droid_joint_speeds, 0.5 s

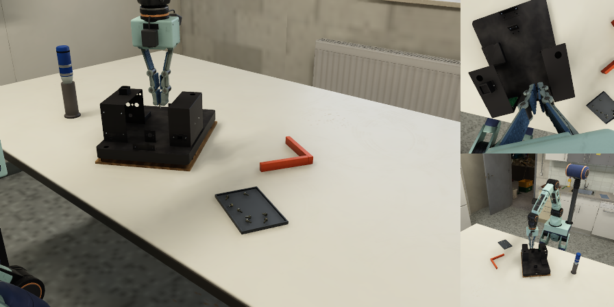R joints 8 25 0 107 0 48 -40, 492 -67 147, 0 0 -100, 53 -85 0, 6. Torso joints 308. Base. Camera -203 -953 514, 66 62 -42, 69 -73 0

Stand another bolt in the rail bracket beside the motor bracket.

[0.00, 0.13, 0.00, 0.06, -0.01, -0.19, -0.01, 1.00, 0.000, 0.000, 0.000, 0.000]
